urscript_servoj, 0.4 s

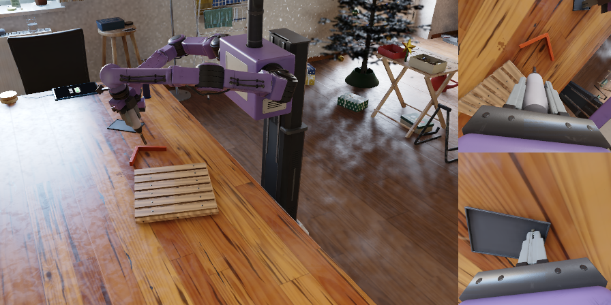R joints 66 70 97 102 51 91 116, 475 -353 15, 0 0 -100, -94 33 0, 2. L joints 109 6 65 49 102 113 -59, 569 21 234, -29 -19 -94, -81 -47 35, 37. Torso joints 701. Base. Camera 883 1519 987, -37 -77 -52, -90 43 0
servoj([1.1515, 1.2146, 1.6897, 1.7864, 0.8925, 1.5921, 2.0241]) # right
rq_move(250) # right
servoj([1.9020, 0.0967, 1.1276, 0.8566, 1.7729, 1.9668, -1.0269]) # left
rq_move(155) # left
set_torso([0.701])
set_base([0.000, 0.000, 0.0000])

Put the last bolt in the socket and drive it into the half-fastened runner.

servoj([1.1701, 1.2233, 1.6924, 1.8059, 0.8918, 1.6172, 2.0219]) # right
rq_move(255) # right
servoj([1.9048, 0.0989, 1.1284, 0.8602, 1.7735, 1.9681, -1.0262]) # left
rq_move(181) # left
set_base([0.000, 0.000, -0.0003])
